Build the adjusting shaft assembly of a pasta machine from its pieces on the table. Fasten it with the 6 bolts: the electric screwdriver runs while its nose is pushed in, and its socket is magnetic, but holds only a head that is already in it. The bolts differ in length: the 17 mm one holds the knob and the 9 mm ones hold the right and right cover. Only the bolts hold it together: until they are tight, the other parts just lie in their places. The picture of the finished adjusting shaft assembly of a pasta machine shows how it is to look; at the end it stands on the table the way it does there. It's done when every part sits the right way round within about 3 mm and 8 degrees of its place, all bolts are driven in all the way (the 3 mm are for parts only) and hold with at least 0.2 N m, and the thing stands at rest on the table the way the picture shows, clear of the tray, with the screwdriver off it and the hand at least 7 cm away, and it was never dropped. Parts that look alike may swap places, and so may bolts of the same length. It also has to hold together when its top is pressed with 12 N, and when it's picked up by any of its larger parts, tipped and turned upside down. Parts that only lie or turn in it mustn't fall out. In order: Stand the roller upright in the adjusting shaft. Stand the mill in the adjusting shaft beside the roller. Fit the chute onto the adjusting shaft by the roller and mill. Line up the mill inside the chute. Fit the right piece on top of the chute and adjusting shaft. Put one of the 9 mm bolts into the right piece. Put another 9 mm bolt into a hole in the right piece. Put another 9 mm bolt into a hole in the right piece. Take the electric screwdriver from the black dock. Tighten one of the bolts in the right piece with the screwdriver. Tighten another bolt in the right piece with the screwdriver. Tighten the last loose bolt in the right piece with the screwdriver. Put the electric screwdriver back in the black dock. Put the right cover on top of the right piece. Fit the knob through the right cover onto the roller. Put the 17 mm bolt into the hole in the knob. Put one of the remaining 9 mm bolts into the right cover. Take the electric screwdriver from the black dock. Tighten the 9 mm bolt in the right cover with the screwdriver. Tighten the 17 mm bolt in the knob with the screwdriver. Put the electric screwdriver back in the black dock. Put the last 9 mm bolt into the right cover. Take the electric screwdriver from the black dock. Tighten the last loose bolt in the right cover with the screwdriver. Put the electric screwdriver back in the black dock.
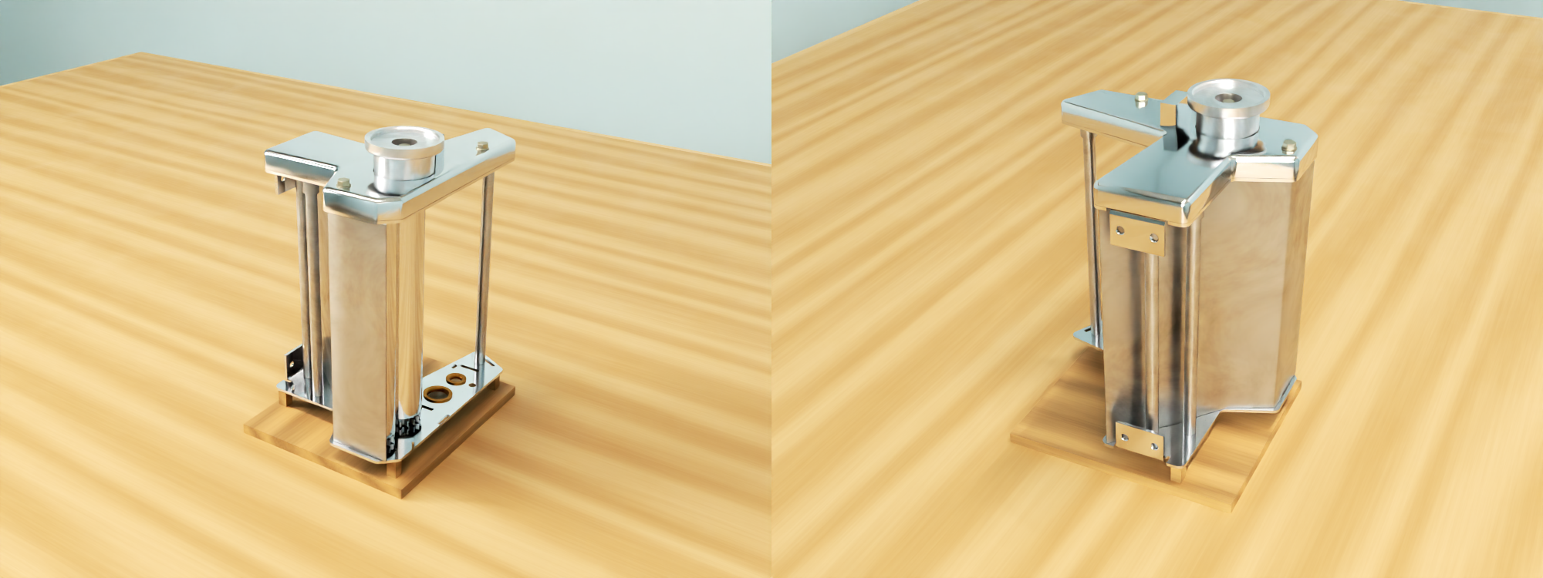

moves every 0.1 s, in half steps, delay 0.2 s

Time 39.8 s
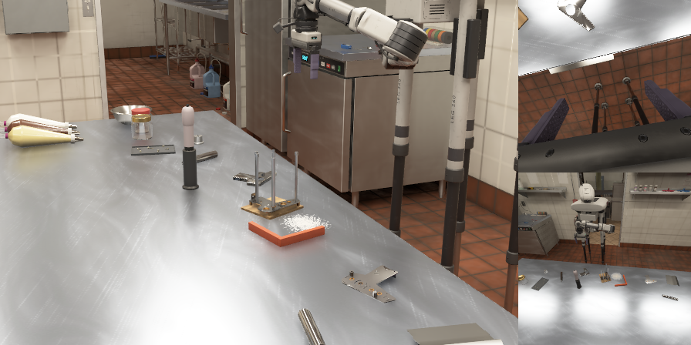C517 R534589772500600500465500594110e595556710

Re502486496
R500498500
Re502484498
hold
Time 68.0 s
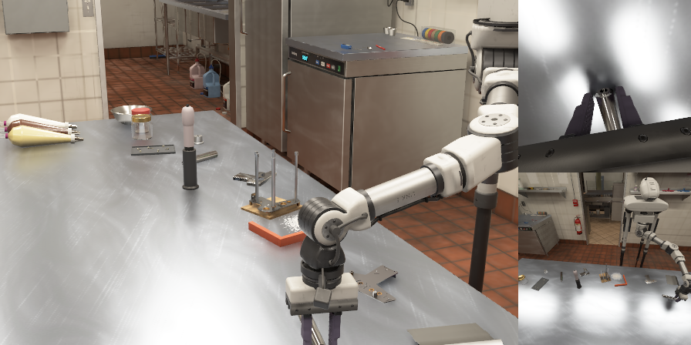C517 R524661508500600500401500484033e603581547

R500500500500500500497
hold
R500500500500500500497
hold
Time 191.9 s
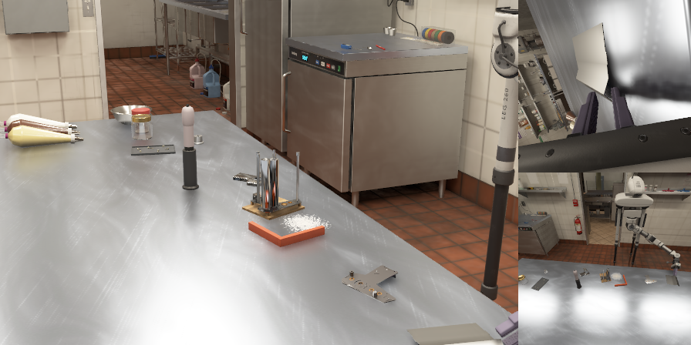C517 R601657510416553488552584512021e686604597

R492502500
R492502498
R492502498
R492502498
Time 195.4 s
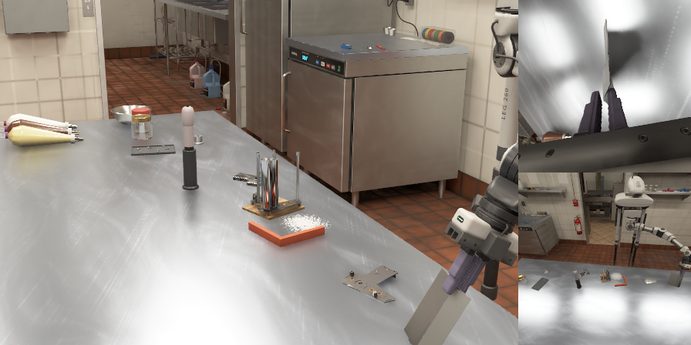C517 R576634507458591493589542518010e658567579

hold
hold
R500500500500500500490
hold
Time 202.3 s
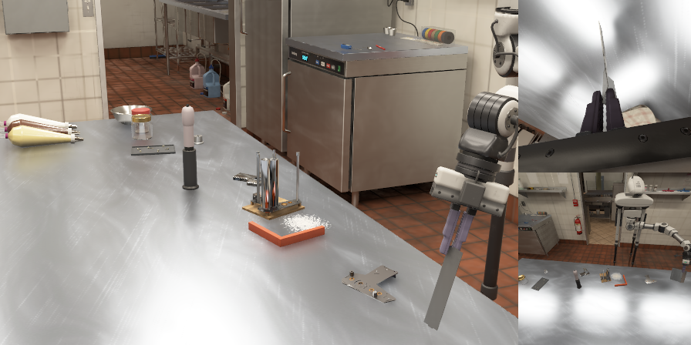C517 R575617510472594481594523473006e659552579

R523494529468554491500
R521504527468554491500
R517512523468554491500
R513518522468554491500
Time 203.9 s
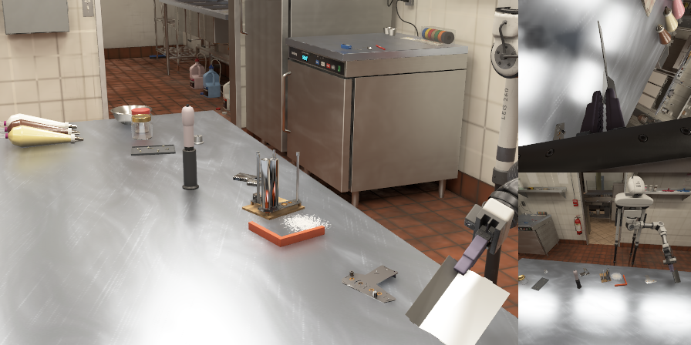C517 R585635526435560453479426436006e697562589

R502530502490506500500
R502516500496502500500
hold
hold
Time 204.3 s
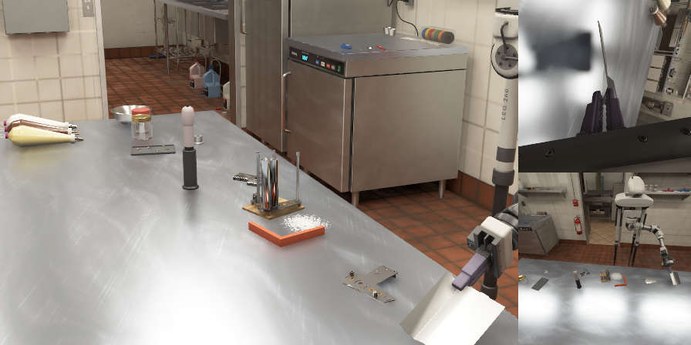C517 R585643527430554453471418450006e701577593

hold
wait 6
R502502502498500500508
R504512502e504524510
R506522504
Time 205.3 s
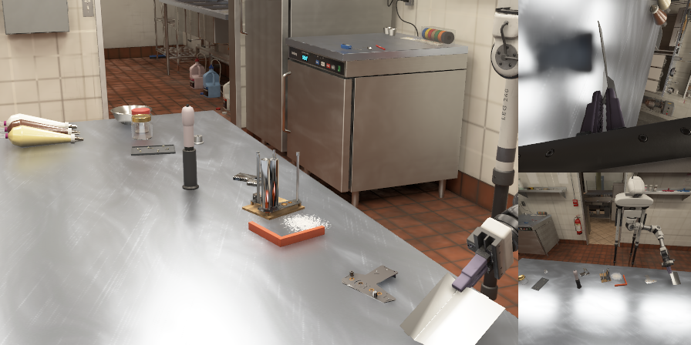C517 R585643527430554453471418450006e700577593

R508528504500500502500e507538516
R510532504
R508532504502500500508
R508530506502500498508
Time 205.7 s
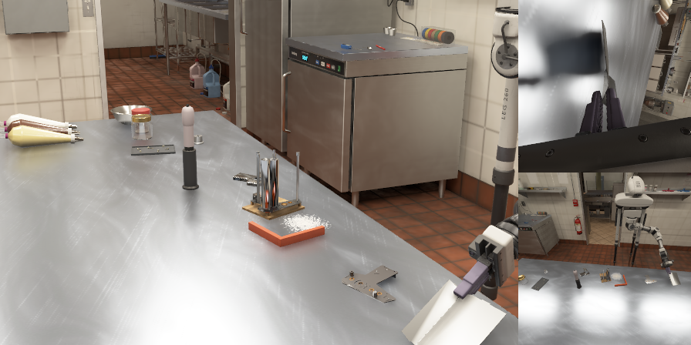C517 R587648528429552453471417451008e702583596

R508530506502498498508e502526512
R508530504502498498508e500532514
R506526502500500500508
R504520502500500500508
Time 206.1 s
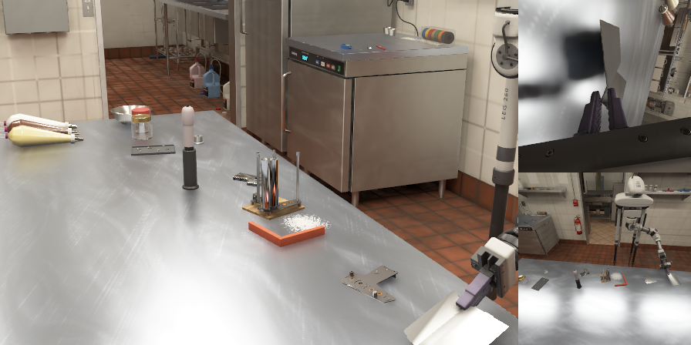C517 R588654529430553452471418451011e702589598

R502512502
R500504500502500498508
hold
R500500500
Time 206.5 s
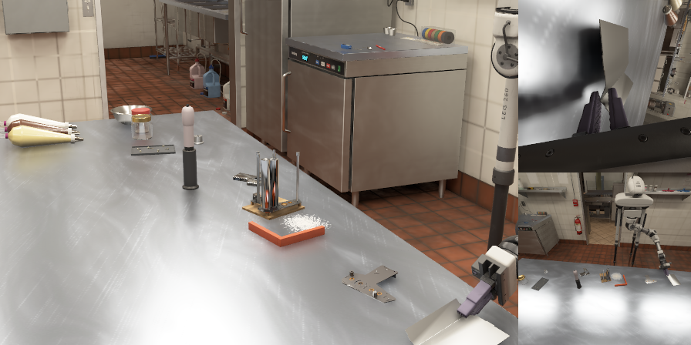C517 R589657529430553452471418451012e703593600

R500502500500500500500
hold
R500500500
hold
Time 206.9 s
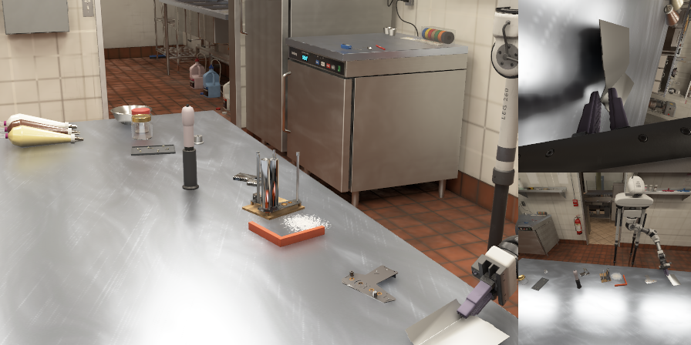C517 R589658529430553453471418451013e702593600

hold
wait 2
R500500500504500496514
R498502498510500486507
R498502496515500477515
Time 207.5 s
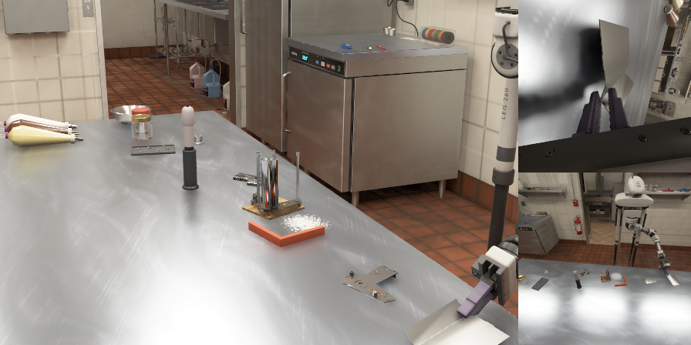C517 R589658529430554453471418450013e702593600

R496502494519500473500
R496500496519500471516
R500498496517500471500
R504498496517500473519e431410466
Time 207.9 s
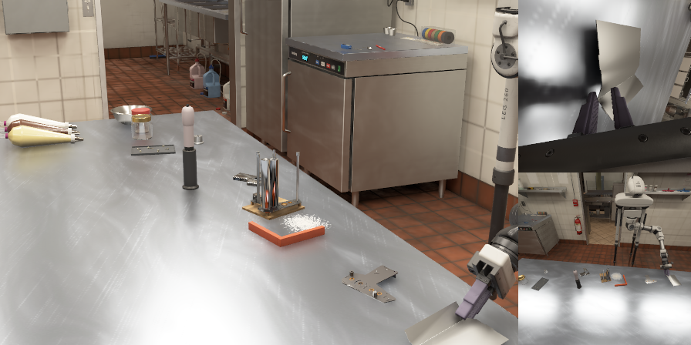C517 R589658528440569460458430442020e696577591

R510500500517500473500e453448482
R514500508515500477500e480480493
R514492512510500488500
R514490510
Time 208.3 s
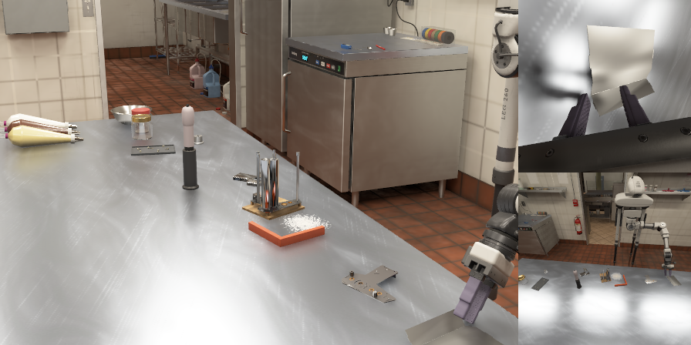C517 R590657528455584469446447434044e682558583

R508494506
hold
hold
hold
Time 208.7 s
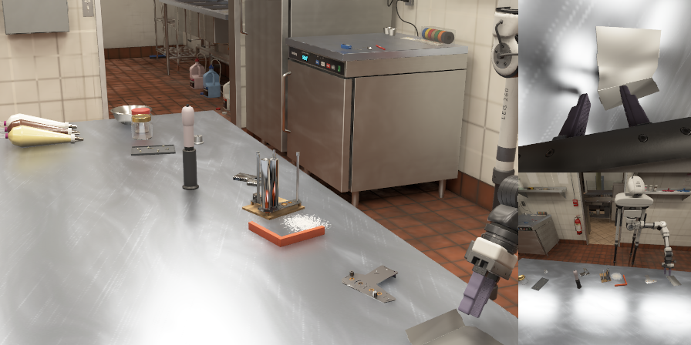C517 R592656530458586472445451433044e683556583

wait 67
R500496500
R500480500
R502466498498504496503
R502458496493520484500
R502456494487534470495
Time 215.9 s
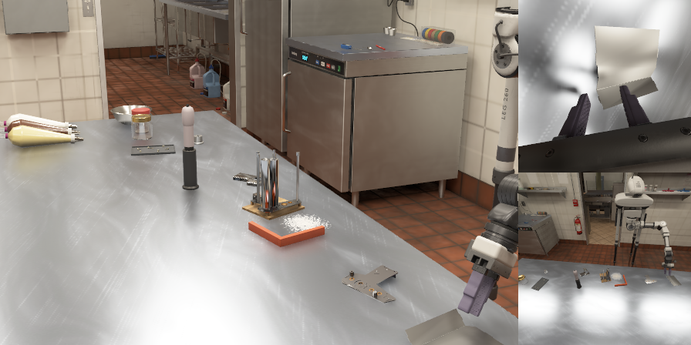C517 R592654530458586472445451433044e683555584

R502460492485542462500
R504464492483546459489
R504468492483546459500
R504470494483546459496
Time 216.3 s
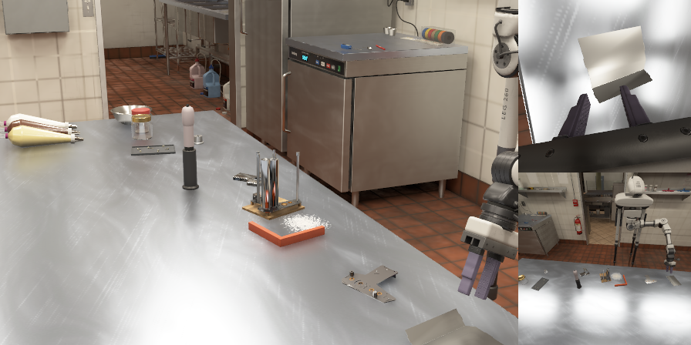C517 R593645529469591472423459451039e679546583

R506470492483546459500e472484499
R508468490483546457497
R508472488483546457500e476492497
R503470484483548459497e476494497
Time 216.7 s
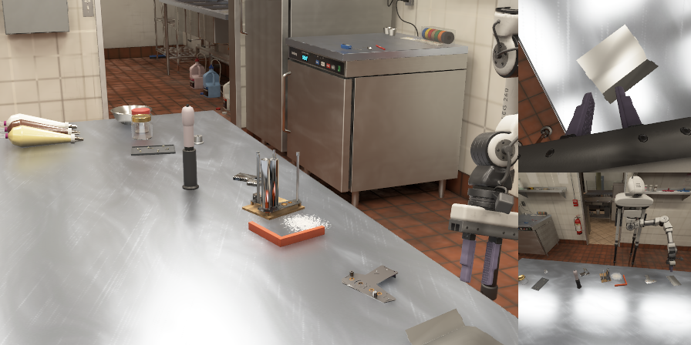C517 R593638527487594468403482486032e671539583

R503474482483546459500e480502497
R501472478483546459497e476498497
R497478476483546459500e472498497
R497484470481546459497e474508495
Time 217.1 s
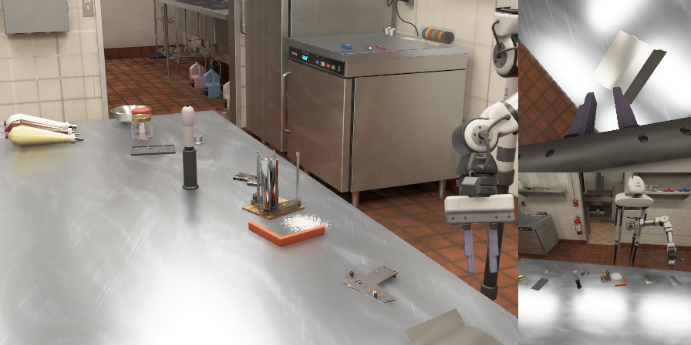C517 R595632524503590457403514522026e666537582

R493494468481546459500
R495504464483546459500e468510495
R495514466485544460500e480526493
R497522472485538466496
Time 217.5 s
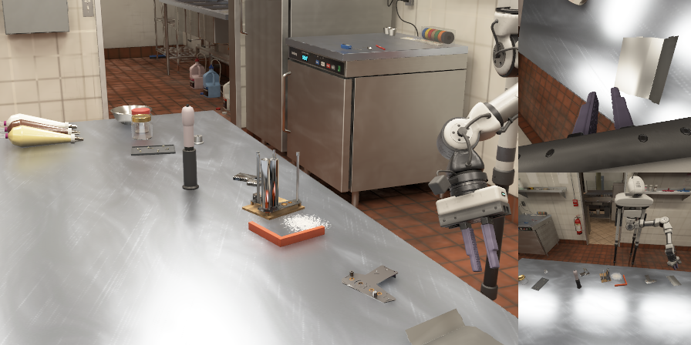C517 R594629518513581443425546548020e660538582

R497522480489528474500e486520496
R498514486491518484500
R500508494496508492500
hold
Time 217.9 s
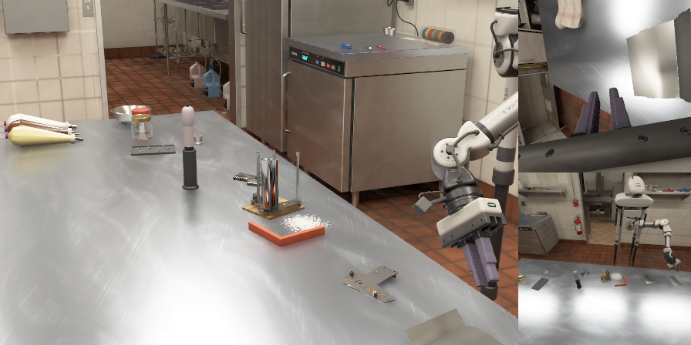C517 R593632511514571431455567559016e656543581

hold
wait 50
R498502500
R488508506
R476518515
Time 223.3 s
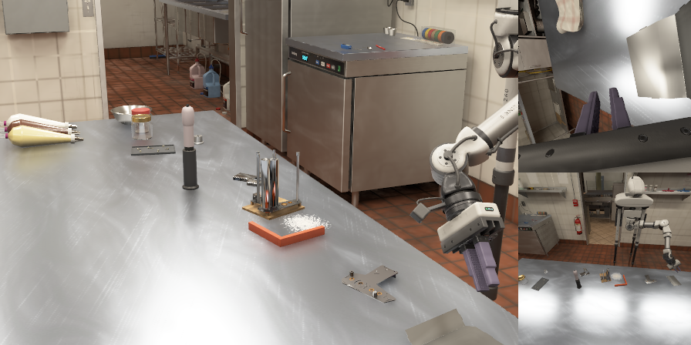C517 R593633511514569429460569560016e655543580

R467526523
R461530527
R457532527500498500500
R457530527
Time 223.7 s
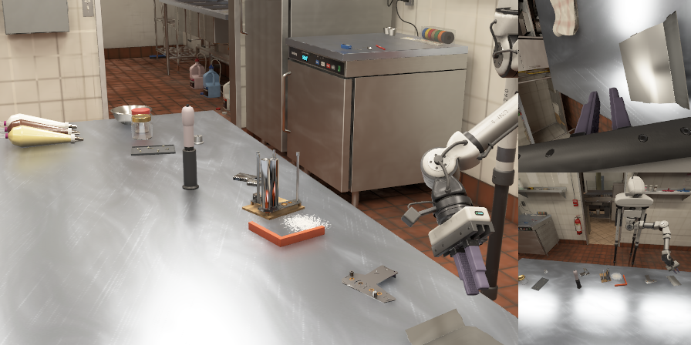C517 R589637513514569429460569560016e651546580

R457530527
R459528527
R459530527
R459530527
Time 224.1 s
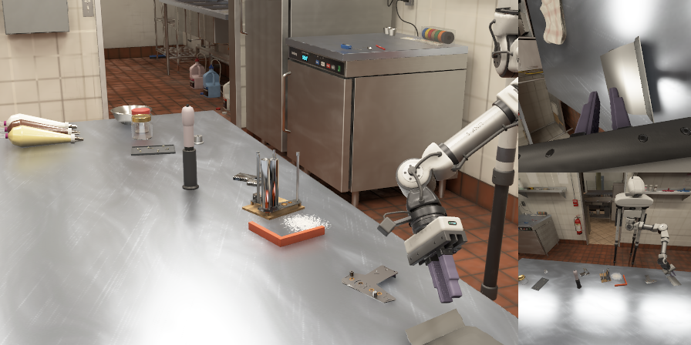C517 R579644519515569429459569559016e642551580

R463532521500498500500
R470532511
R486528496
R498522486
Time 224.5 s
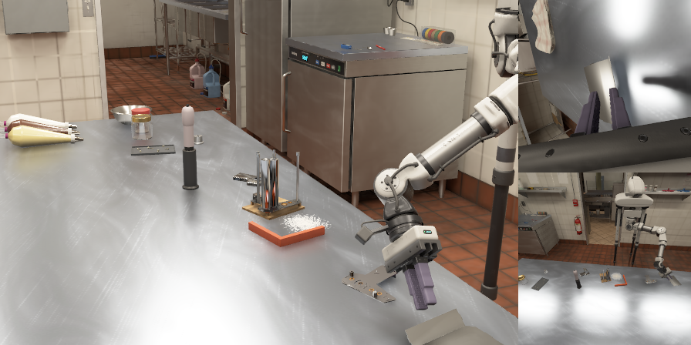C517 R571650525516569430459569559016e634557581

R503520482
R503518484
R502510488
hold
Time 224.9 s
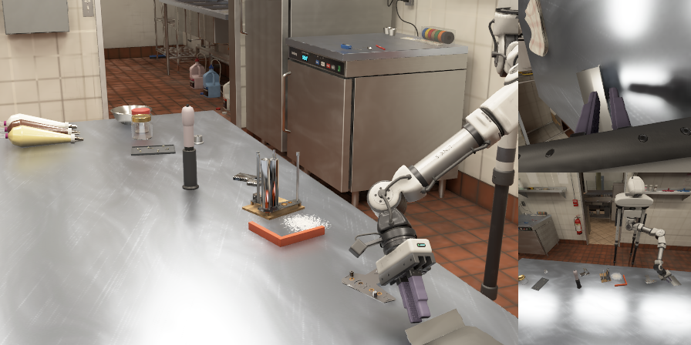C517 R569656523516569430458569559016e631562582

hold
R500500500500500500484
R500500500
hold
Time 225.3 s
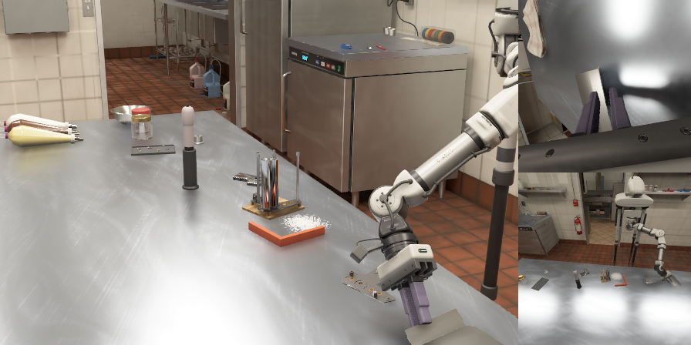C517 R569657521516569430458569559016e631563582

hold
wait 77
R500498500
R500484500e510494498
R500466500
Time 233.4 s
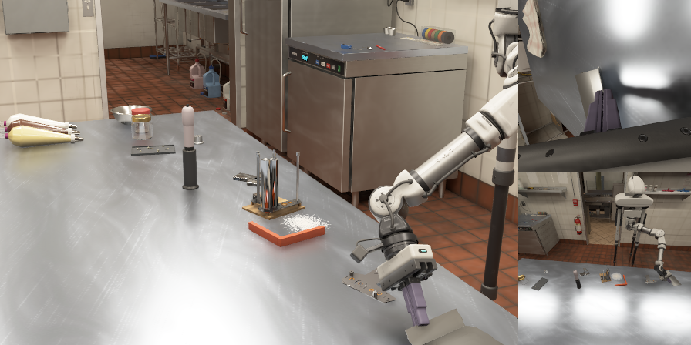C517 R569657521516569430458569559000e631563582

R500442506504496502500
R498422514510490504500
R493408522516484503500
R489402528520480503500
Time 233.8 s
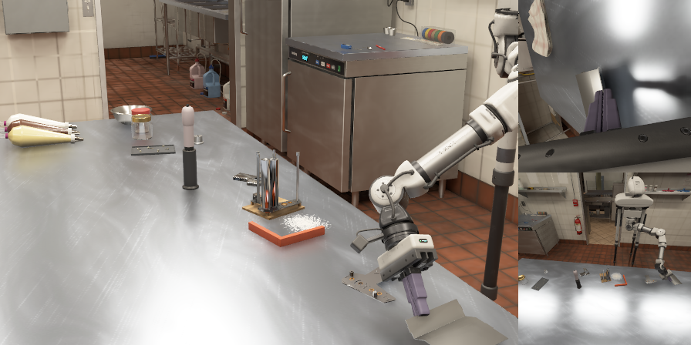C517 R569648522516571432456567560000e634556581

R489402530524478503500
R491404534526476505500e502462504
R487406542528474505500
R482408549530470507500
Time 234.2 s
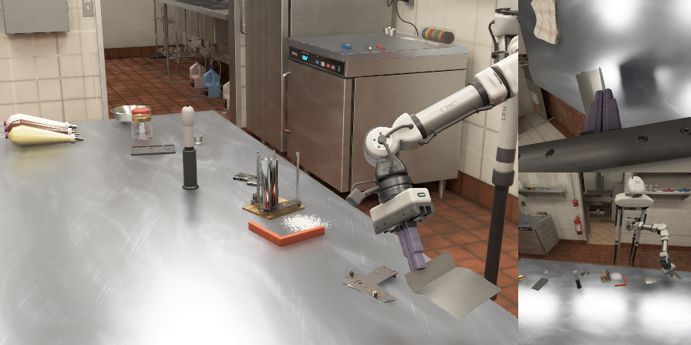C517 R568630527522580444447558562000e635547582

R472422565532470507500
R469436581534468507500
R461460595536468507500
R455480604536466507500
